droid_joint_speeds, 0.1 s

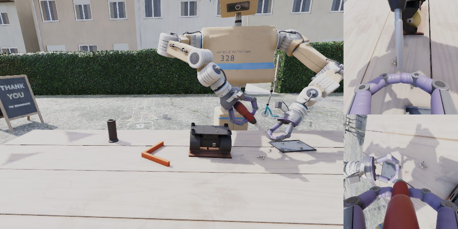R joints 87 22 -105 72 -36 29 -136, 471 -43 146, -3 70 -72, 27 -68 -68, 23, tips 0 -20 130, 0 19 130. L joints 51 27 -68 81 -41 -11 124, 472 45 56, 30 -66 -69, -95 -20 -22, 0, tips 0 5 128, 0 -5 128. Torso joints 508. Base. Camera 1154 -297 366, -96 -7 -28, -7 100 -2

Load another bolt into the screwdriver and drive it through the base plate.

[0.05, 0.08, 0.01, 0.07, -0.03, 0.02, 0.00, 0.93, 0.000, 0.000, 0.000, 0.000, 0.000, 0.000, 0.00, 0.00, 0.00, 0.00, 0.00, 0.00, 0.00, 1.00, 0.000, 0.000, 0.000, 0.000, 0.000, 0.000, 0.000, 0.000, 0.000, 0.00]
